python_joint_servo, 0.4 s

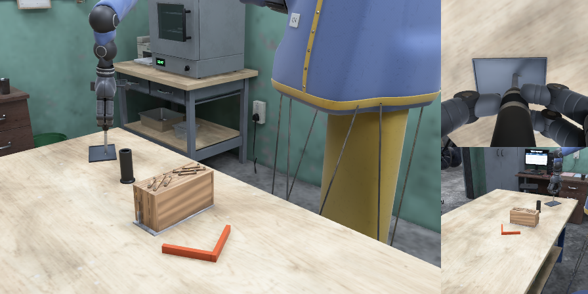R joints 107 50 -124 111 -67 -3 71, 716 -369 118, 8 -7 -99, 24 97 -5, 15, tips 0 -24 159, 15 15 159, -15 13 159. Torso joints 714. Base. Camera 939 1100 593, -39 -85 -37, -91 41 0
arm.servo_j([1.859, 0.879, -2.170, 1.930, -1.176, -0.060, 1.240])
arm.gripper.move(0.015)
arm.move_thumb(0.000, -0.024, 0.159)
arm.move_index(0.015, 0.015, 0.159)
arm.move_middle(-0.015, 0.013, 0.159)
torso.move(0.714)
base.move(0.000, 0.000, 0.000)

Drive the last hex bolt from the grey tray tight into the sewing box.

arm.servo_j([1.861, 0.880, -2.172, 1.951, -1.151, -0.062, 0.953])
arm.gripper.move(0.000)
arm.move_thumb(0.000, -0.013, 0.154)
arm.move_index(0.015, 0.005, 0.154)
arm.move_middle(-0.015, 0.004, 0.155)
